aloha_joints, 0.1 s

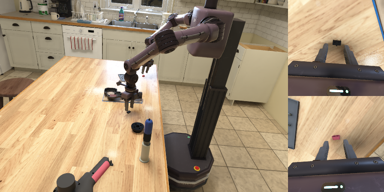R joints 65 68 -104 102 -52 -27 -12, 399 -366 51, 13 -14 -98, -76 -66 -1, 38. L joints 83 34 -126 81 -49 0 -75, 486 228 41, 0 0 -100, -56 -83 0, 41. Torso joints 812. Base. Camera 431 1301 725, -2 -88 -48, -100 -2 9
[1.455, 0.592, -2.206, 1.418, -0.862, 0.000, -1.309, 0.37, 1.138, 1.183, -1.821, 1.780, -0.905, -0.478, -0.205, 0.34, 0.812, 0.000, 0.000, 0.000]

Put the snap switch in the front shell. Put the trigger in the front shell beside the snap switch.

[1.426, 0.568, -2.209, 1.379, -0.845, 0.003, -1.321, 0.37, 1.103, 1.179, -1.785, 1.768, -0.907, -0.484, 0.000, 0.34, 0.812, 0.000, 0.000, 0.000]
